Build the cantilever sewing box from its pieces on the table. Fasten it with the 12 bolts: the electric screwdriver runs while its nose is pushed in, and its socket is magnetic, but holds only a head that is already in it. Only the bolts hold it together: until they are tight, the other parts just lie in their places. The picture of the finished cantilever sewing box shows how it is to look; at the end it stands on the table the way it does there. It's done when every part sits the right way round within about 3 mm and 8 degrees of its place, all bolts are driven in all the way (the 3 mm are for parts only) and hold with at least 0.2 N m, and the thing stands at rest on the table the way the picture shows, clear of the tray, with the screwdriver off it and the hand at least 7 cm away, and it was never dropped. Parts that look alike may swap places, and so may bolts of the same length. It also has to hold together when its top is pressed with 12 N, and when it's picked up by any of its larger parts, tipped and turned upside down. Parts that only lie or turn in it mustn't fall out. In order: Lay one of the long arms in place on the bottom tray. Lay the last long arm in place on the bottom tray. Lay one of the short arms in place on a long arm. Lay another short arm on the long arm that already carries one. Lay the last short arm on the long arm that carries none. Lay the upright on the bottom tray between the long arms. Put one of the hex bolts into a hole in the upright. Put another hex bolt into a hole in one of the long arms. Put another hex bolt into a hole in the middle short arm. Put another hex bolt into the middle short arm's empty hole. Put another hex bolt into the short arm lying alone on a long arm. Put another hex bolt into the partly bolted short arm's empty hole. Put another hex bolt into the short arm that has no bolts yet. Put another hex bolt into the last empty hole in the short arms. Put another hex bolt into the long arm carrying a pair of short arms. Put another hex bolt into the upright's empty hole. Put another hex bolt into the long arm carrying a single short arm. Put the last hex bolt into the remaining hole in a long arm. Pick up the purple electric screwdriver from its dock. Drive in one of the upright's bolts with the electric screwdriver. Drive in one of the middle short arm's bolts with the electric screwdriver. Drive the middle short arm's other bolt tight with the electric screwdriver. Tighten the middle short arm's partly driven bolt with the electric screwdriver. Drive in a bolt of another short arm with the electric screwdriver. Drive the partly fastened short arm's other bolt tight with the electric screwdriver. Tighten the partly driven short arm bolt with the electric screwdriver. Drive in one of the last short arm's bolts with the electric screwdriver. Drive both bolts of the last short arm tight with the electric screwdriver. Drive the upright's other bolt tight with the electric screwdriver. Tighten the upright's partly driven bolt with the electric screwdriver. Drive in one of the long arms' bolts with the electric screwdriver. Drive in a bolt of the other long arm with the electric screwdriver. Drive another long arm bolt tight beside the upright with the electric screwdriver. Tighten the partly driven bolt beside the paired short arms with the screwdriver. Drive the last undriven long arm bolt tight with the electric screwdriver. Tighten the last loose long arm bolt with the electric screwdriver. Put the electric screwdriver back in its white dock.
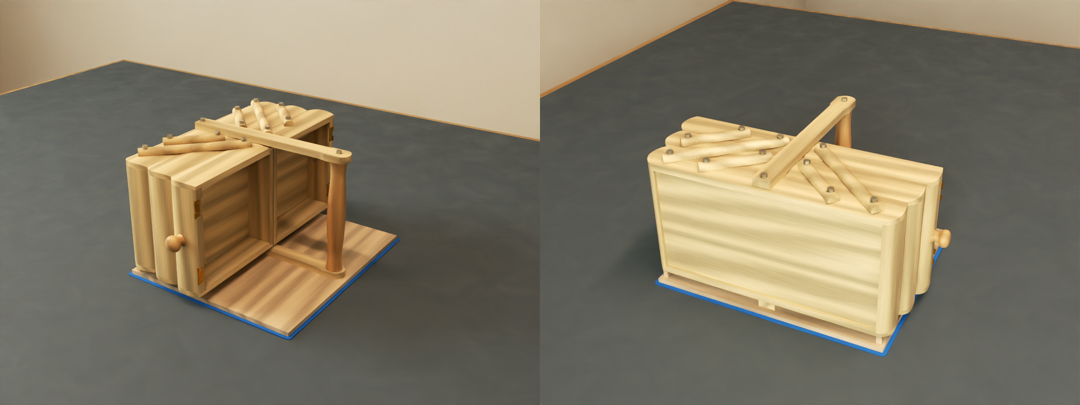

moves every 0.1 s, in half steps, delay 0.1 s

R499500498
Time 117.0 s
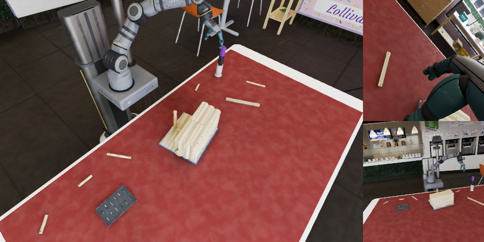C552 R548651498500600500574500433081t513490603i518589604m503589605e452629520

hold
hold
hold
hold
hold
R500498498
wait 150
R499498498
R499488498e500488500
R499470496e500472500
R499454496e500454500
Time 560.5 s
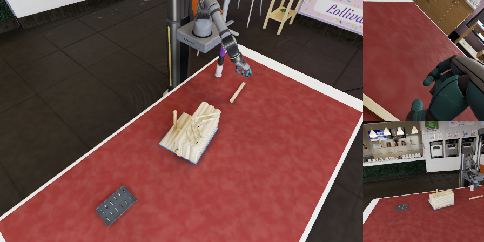C552 R595698490507599512583501444016t514520590i514559592m506537562e542625565

hold
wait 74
R502510500
R501526502
R503548505
R504564507
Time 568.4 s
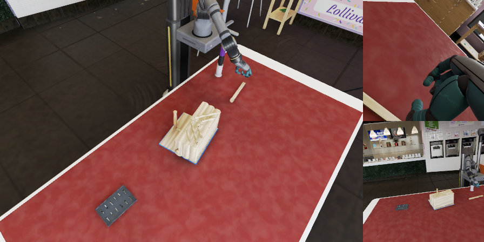C552 R595699490507599512583501445016t514520590i514559592m506537562e542626565

R506580510
R508594510498500500500
R508602510
R508602510
R508592510
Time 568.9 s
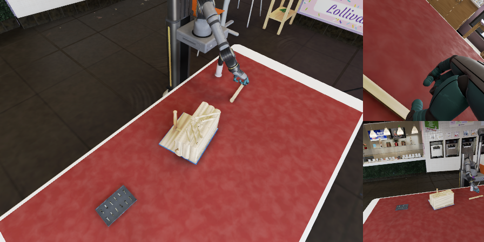C552 R596718492507599512583501445016t514520590i514559592m506537562e541633560

R506576508
R505558503
R502542500
R502526500
R500512500
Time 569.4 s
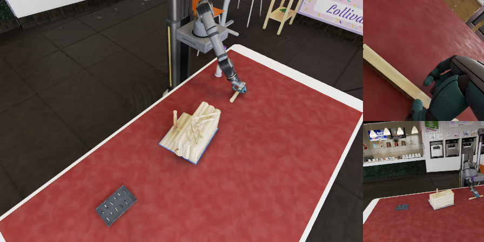C552 R597735493507599512583500445016t514520590i514559592m506537562e541643556

hold
hold
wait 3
R500500500500500498500
R500502502
R500502502500502498500t500501500i500499500
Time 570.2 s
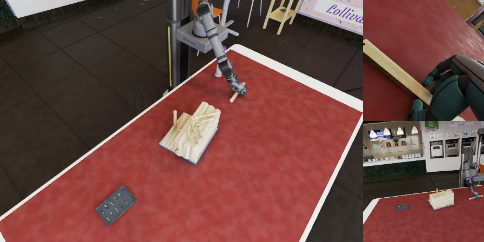C552 R597736493508599512583500445016t514520590i514559592m506537562e540644555

Rt500503499i500497499m500500499
Rt501505499i501495498m500500497
Ri501495498
Ri500498500m500500497
Rt500502500i500498500m500500497
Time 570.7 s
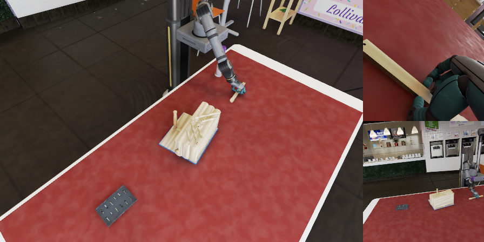C552 R597737493508599512583500444009t515524590i515554590m506537560e540644555

Rt500502500i500498500
Rt500503499i500497499m500500497
Rt500503499
Rt500503499i500497499m500500497
hold
Rm500500498
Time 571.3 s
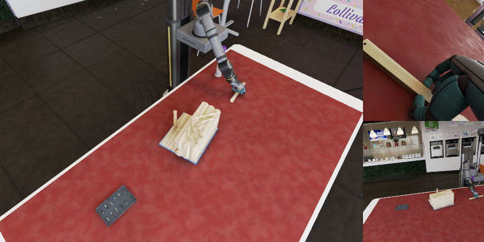C552 R597737493508599512583500444006t515526590i515553590m506537555e540644555

Rt500503499m500501498
Ri500496499
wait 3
Ri501496499
hold
R500498500
R500486500
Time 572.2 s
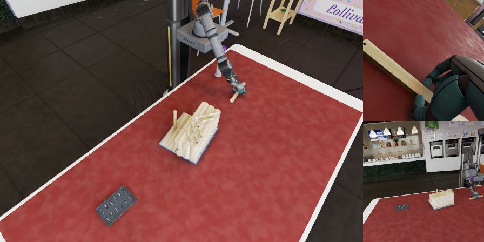C552 R597736493508599512583500444007t515526590i515553591m506538553e540644555

R500472500t500504499
R500464500
R500464500t501504499
R500476500i500496498
hold
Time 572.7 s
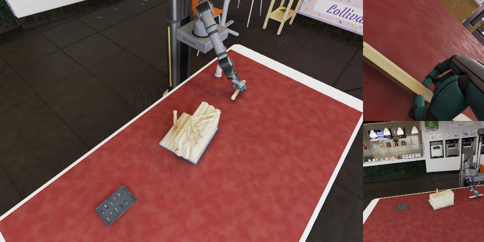C552 R597730493508599511583500444006t515526590i515553591m506538553e540640557

hold
hold
hold
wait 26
R500494498
R497480495500506500500
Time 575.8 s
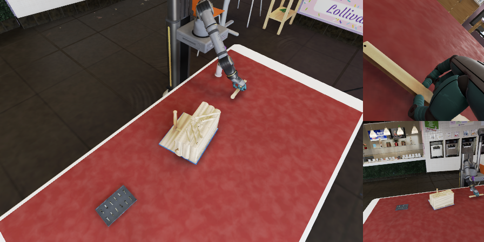C552 R597730493508599512583500444007t515526590i515553591m506538553e540639557

R492462492500514500500
R485448486502524500500
R479442483502532499500t500504499
R478444480502534499500
R478448480500532500500
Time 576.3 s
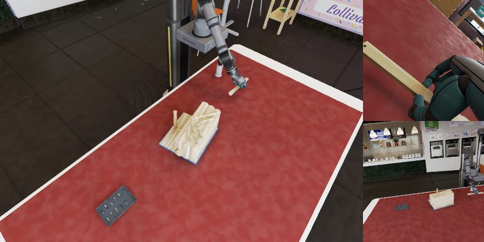C552 R594720490511599511573500432007t515526590i515553591m506538553e541633560

R480454481500530500500
R480460481500528500500
R481464483500526500500
R482466481500524500500
R481470483500522500500
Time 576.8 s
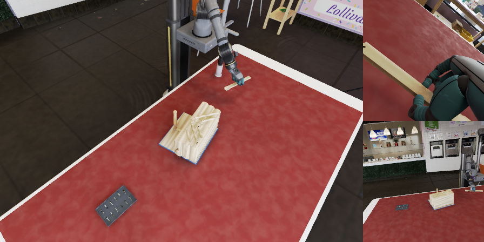C552 R590711486513599508556500417007t515526590i515553591m506538553e543625565

R483472484500522500500
R481472483500522500500
R483474484500522500500
R481476483500522500500
R483476484500522500500
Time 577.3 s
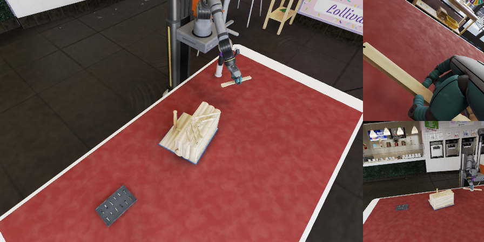C552 R586704482515599506540500409007t515526590i515553591m506538553e547622568

R483476484500522500500
R483474486500522500500
R483476486500520500500
R483476484500520500500
R483478484500522500500
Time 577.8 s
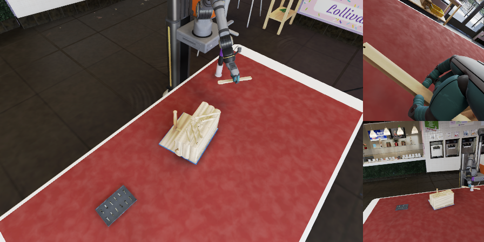C552 R582699479516599504524500403007t515526590i515553591m506538553e551619571

R483478484500522500500
R485478484500522500500
R485478484500520500500
R485480484500522500500
R483482484500522500500
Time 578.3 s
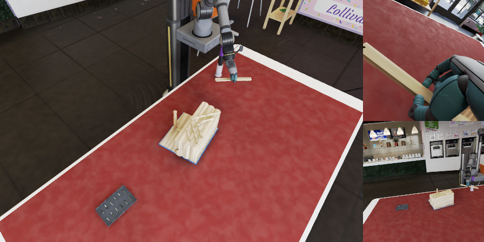C552 R578694475517599501508500400007t515526590i515553591m506538553e555619572

R481482483500522500500
R481482483500522500500
R481482483500522500500
R483484484500524500500
R481484483500524500500
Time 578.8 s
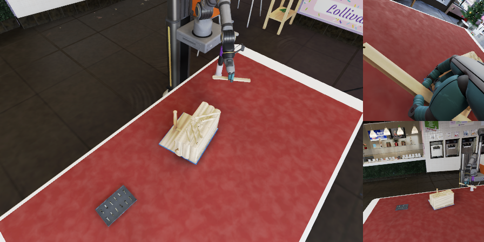C552 R574690471517599498490500400007t515526590i515553591m506538553e559619572

R481484483500524500500
R481484483500524500500
R483486484500526500500
R484490482498526500500
R484494482498528500500
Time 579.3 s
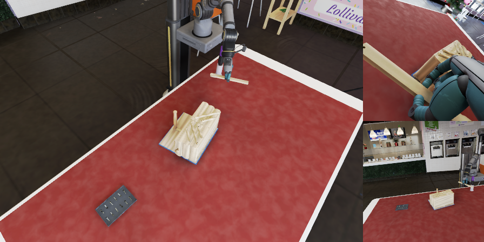C552 R570687467517599495471500404007t515526590i515553591m506538553e563622572

R482498481500528500500
R483504484500528500500
R487514487500524500500
R492520492498518500500
R495518495
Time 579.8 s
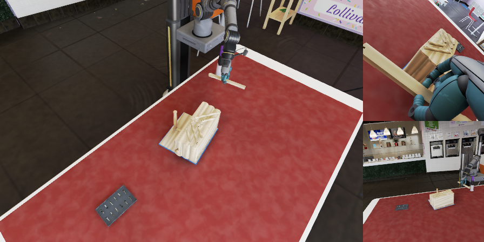C552 R566688464516598492452500412006t515526590i515553591m506538553e567626569

hold
R500502500
hold
hold
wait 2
B500494500
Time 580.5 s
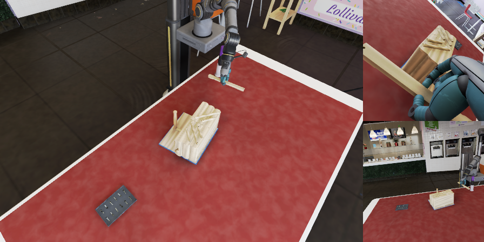C552 R566690463515598490450499414006t515526590i515553591m506538553e568628568

B500483499
B500470499
B500458499
B500448498
B500441498
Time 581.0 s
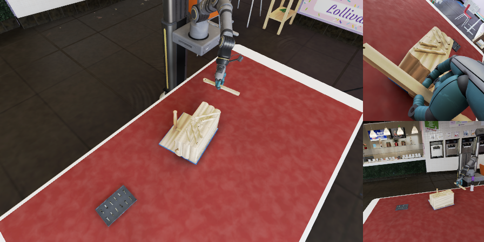C552 R557689453515598490449499414006t515526590i515553591m506538553e561628560

B500436498
B499433498
B499432498
B500435498
B500440498
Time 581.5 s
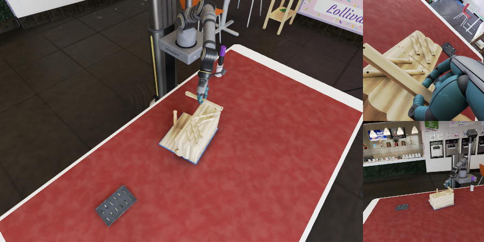C552 R532689427515598490449499414006t515526590i515553591m506538553e538628535

B500447498
B500456498
B500467499
B500479499
hold
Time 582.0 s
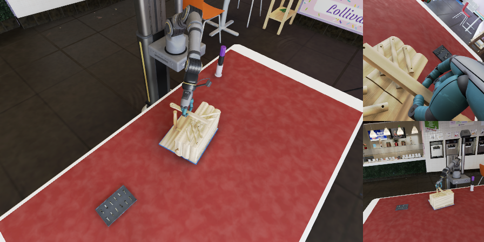C552 R515690410515598490448500414006t515526590i515553591m506538553e521628516

hold
Rt500504498
hold
hold
hold
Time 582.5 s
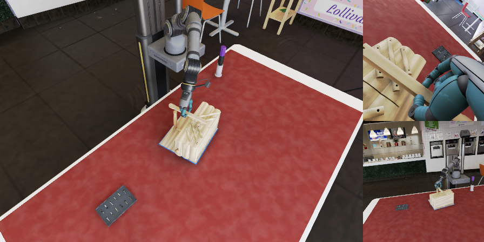C552 R515690409515598490448499415006t515526590i515553591m506538553e519628514

hold
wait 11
R506508501
R513524505499500498500
R519540507497500495500
R519546505497500493500
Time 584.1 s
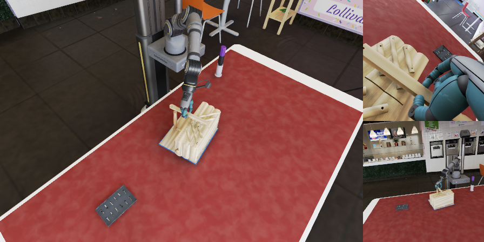C552 R516692410516598490448499414006t515526590i515553591m506538553e520628514

R514542503497500495500
R506534501
R502522500
R500510500
hold
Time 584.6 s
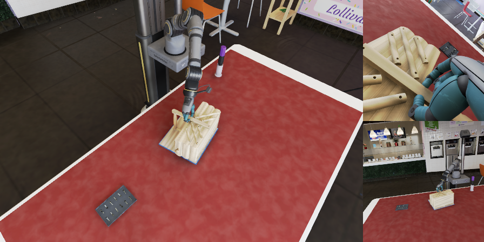C552 R519700410518598488448499414007t515526590i515553591m506538553e521630514

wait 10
R502502500503502503500
R502504500505502503500
hold
R502506500
R502506500
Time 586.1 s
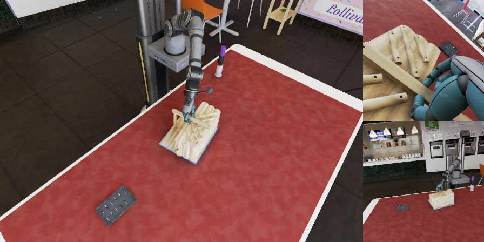C552 R519700410517598490447500415006t515526590i515553591m506538553e522631513

hold
R502506499
hold
R502506499
R502506499
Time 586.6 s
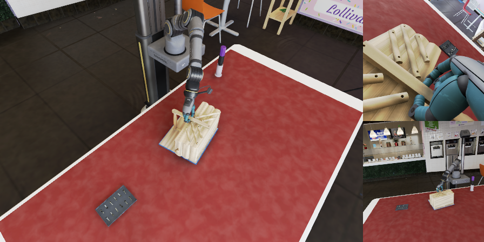C552 R519701410517598490447500415006t514526589i515552590m506538553e522631513

R502506499
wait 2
R504506499
Rt501504500
R503506497
R502504499
hold
R502506500
hold
R502504500
hold
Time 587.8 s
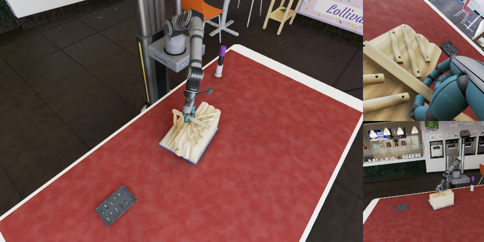C552 R519701410517598490447500415006t514527590i515552590m506538553e522632513

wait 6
Rt501502499i501497499
Rt500501500i500499500
Rt500499500i500501500
Rt500498500i500502500
Rt500497500i500502500
Rt499497501i499503501
Rt499497501i499503501
Ri499503501
Rt500497501
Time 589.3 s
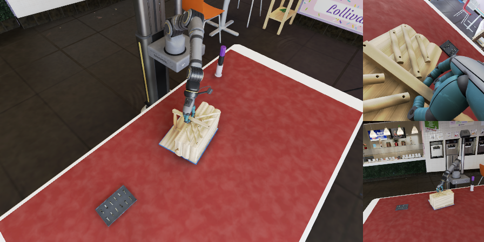C552 R519701410517598490447500415010t514524589i515555590m506538553e522631513

Ri500503501
Ri499503501
Rt500498501
hold
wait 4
R500490500
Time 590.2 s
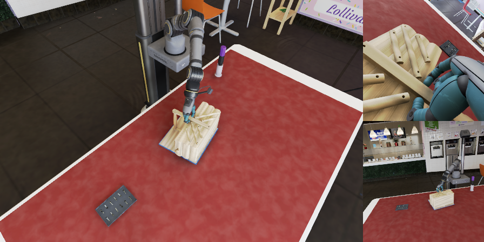C552 R519701410517598490447500415012t514522590i514557590m506538553e522631513

R498470501
R493438503
R488414507i500499500m500499504
R486394509i500499500m500498506
R485384511m500499507
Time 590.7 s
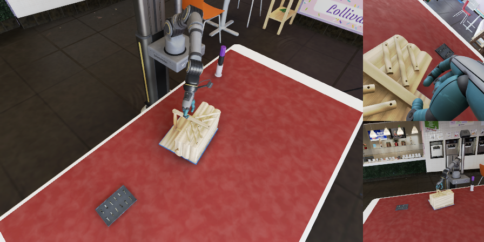C552 R518690411517598490447500415014t514521590i514558591m506537555e521628515

R485386511m500500505
R484396508m500500504
R484418507
R486436505
R493462504
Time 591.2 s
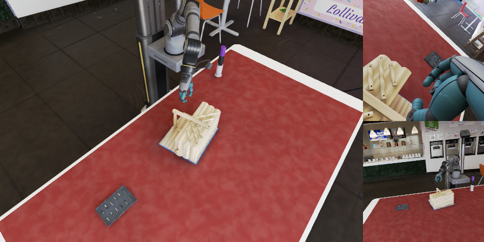C552 R514667413517598490447500415013t514521590i514557591m506536562e517621520

R498480501
hold
hold
hold
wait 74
B500497500
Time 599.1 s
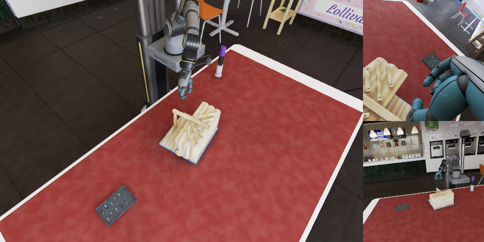C552 R514663413517598490447501415013t514521590i514557591m506536562e515620520

B500491500
B500484500
B500476500
B500469500
B501462500
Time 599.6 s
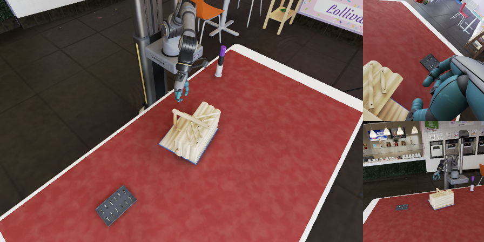C552 R509663408517598490447500415013t514521590i514557591m506536562e511620515

B501456500
B500450500
B500444500
B501439500
B501435500
